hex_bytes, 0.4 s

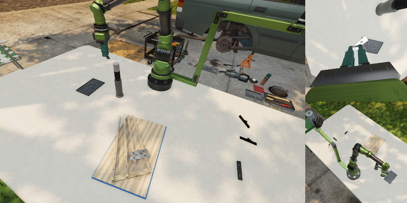R -243 369 759, 0 100 0, -2 0 -100, 17. Camera 562, 6 69 72, 100 -8 0

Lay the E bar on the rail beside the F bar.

874B7A63980380558FFFF
